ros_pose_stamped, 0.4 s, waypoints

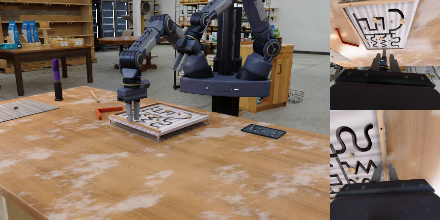R 668 -305 63, 1 1 -100, 87 -50 0, 21. L 497 -169 236, 42 -35 -84, 64 77 0, 26. Base. Camera 1791 104 431, -93 -24 -27, -24 97 0
right_pose: {position: {x: 0.6675, y: -0.3054, z: 0.0627}, orientation: {x: -0.866, y: -0.499, z: -0.008, w: 0.003}}
right_gripper: {position: 0.0208}
left_pose: {position: {x: 0.4968, y: -0.1691, z: 0.2364}, orientation: {x: 0.324, y: 0.902, z: -0.098, w: 0.266}}
left_gripper: {position: 0.0256}
base: {forward: 0.0000, left: 0.0000, turn_left: 0.000}

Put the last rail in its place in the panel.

right_pose: {position: {x: 0.6181, y: -0.3444, z: 0.0901}, orientation: {x: -0.897, y: -0.441, z: -0.010, w: -0.012}}
right_gripper: {position: 0.0258}
left_pose: {position: {x: 0.4966, y: -0.1691, z: 0.2364}, orientation: {x: 0.324, y: 0.902, z: -0.098, w: 0.266}}
base: {forward: 0.0000, left: -0.0001, turn_left: 0.001}
